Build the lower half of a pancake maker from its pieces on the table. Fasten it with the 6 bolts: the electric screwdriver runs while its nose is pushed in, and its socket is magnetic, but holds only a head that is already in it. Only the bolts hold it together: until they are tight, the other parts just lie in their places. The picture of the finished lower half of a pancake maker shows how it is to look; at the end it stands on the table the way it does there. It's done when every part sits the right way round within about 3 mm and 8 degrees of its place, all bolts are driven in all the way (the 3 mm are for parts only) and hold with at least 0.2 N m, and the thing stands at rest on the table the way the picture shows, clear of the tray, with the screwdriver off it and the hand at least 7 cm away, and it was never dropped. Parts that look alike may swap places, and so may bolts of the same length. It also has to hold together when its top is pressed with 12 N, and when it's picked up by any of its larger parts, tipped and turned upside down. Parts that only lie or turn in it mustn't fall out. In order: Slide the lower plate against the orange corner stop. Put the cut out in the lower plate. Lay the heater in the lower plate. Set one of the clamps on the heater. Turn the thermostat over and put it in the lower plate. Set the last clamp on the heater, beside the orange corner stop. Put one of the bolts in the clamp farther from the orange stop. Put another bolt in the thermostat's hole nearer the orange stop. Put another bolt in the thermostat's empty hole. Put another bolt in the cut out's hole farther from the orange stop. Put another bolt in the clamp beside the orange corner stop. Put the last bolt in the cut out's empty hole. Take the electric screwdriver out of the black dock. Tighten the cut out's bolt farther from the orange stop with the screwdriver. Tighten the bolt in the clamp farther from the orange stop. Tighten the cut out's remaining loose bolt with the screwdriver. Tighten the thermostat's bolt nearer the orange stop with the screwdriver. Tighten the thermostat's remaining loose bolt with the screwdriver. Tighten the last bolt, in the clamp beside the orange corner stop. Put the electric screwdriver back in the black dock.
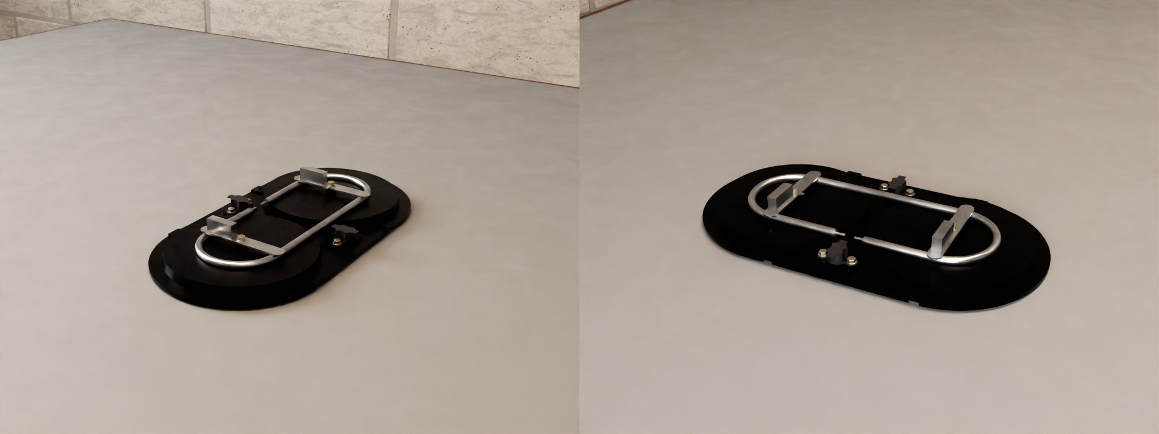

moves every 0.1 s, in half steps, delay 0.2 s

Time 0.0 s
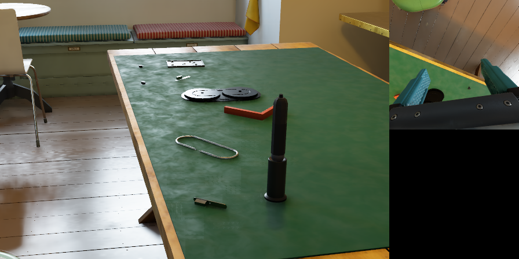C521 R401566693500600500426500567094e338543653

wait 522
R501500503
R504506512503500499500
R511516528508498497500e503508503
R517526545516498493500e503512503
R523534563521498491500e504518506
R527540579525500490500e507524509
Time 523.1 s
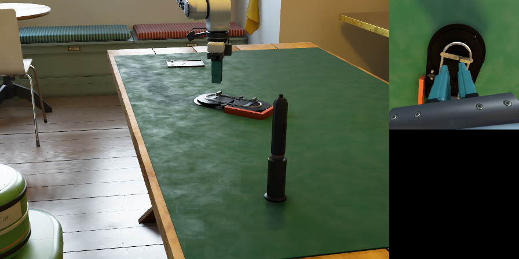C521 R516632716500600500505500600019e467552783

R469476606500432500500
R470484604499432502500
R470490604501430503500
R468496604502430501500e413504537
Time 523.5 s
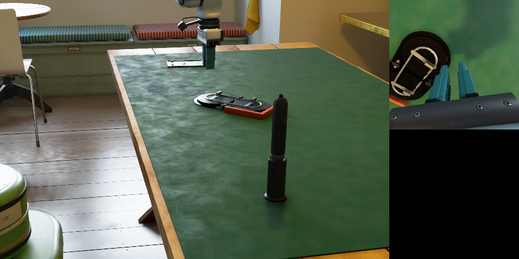C521 R509627737500600500457500590019e449550796

R468498605500430500500
R470498604500430500500
R473498603500430500500
R473498601500430500500e427506517
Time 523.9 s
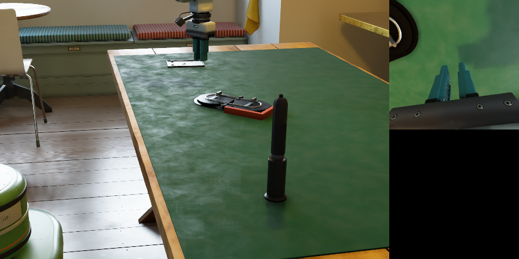C521 R503627759500600500418500558019e431551803

R471500602500430500500
R470500604502432501500
R469498608502432501500e438506506
R469500608500430500500
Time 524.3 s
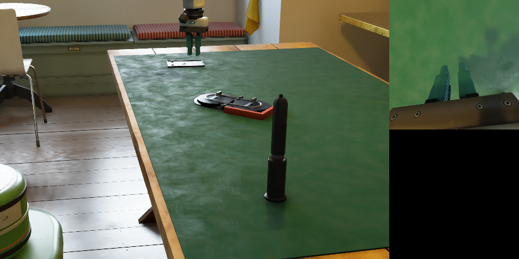C521 R497626781500600500401500511019e416551806

R468504604500430500500
R471508602500430500500
R472516601500432500500
R472524601502434501500
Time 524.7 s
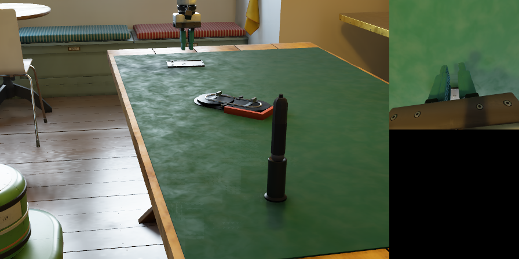C521 R490627803500600500408500461019e405553806

R472530599502434501500e483526493
R473536601500434500500
R474540599500434500500
R476540596502438501500
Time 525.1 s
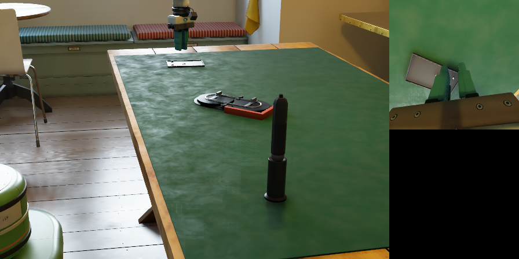C521 R485632821500600500432500427019e402556805

R476542585502444501500
R478540567503456499500
R484540547503468499500
R492532527502480501500
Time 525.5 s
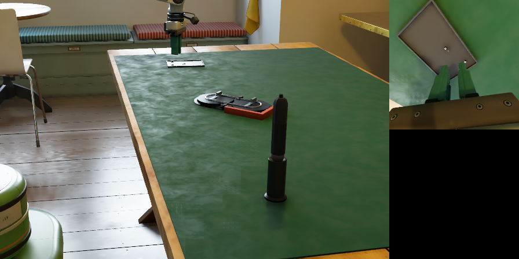C521 R479641840499600499469499405019e404561804

R498522512
R500512504
R499504502501500498500
R500500500
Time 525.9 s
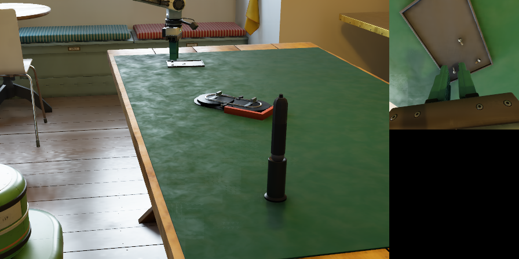C521 R477647845499600500481500402019e406565803

hold
hold
hold
hold
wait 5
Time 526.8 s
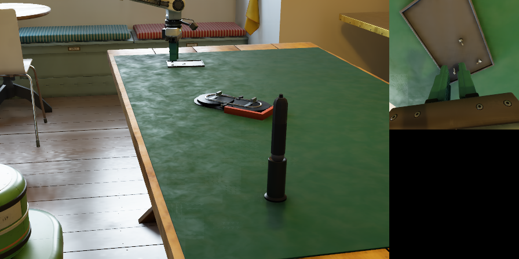C521 R477648845500600500481500402019e406565803

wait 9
R500500500500500500497
R500500500500500500496
R500500500500500500509
R500500500500498500500
hold
R500502500500498500497
R500502500500498500500
R500502500500496500497
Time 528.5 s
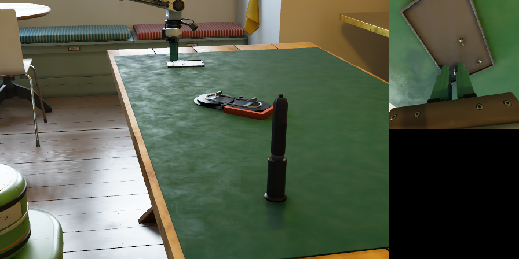C521 R477648845500600500482500402018e406565803

R500502500
R502506501500498500500
R502510501
R500510500500500500497
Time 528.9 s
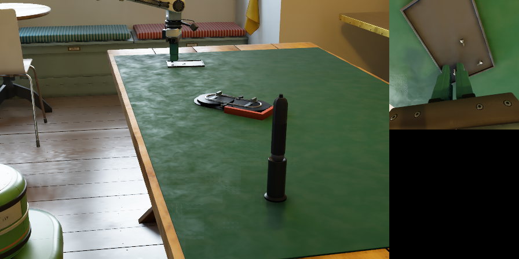C521 R477649845500600500484500401015e407566803

R500510500
R501506498
R501502498500500500509
hold
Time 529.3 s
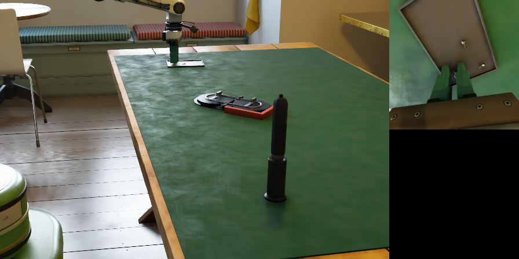C521 R478651845500600500484500401012e408567802

hold
hold
hold
hold
hold
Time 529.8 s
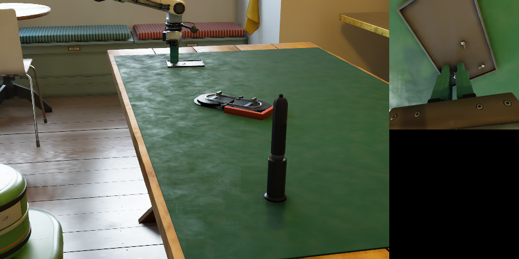C521 R477651845500600500484500401014e408567802

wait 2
R500500500500500500503
hold
R500500500500500500497
hold
R498498499500500500497
R498498499500500500497
R500498500500500500497
hold
